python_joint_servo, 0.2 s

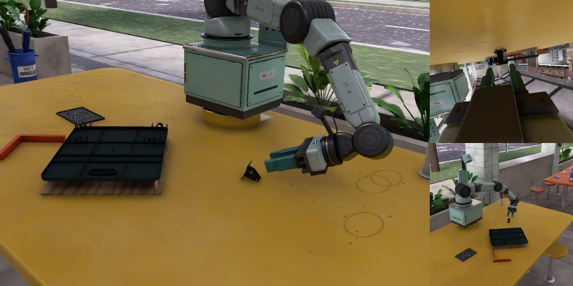R joints -71 88 -2 48 -35 101 -27, 274 360 57, 31 -87 -39, 94 34 0, 35. Camera 1030 854 479, -69 -61 -39, -67 74 2
arm.servo_j([-1.246, 1.540, -0.033, 0.842, -0.603, 1.767, -0.477])
arm.gripper.move(0.035)

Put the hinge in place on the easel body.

arm.servo_j([-1.249, 1.566, -0.040, 0.821, -0.609, 1.779, -0.480])
